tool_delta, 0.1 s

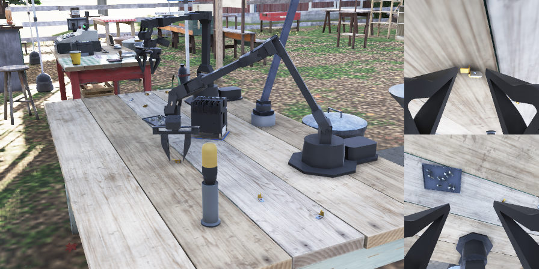R -247 317 1887, -3 100 -2, -69 -1 72, 66. L -93 508 1297, -1 97 -24, 100 0 -4, 42. Camera 525, -1 31 95, 100 2 0

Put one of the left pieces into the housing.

R500500500500500500500 L500500500500500500490
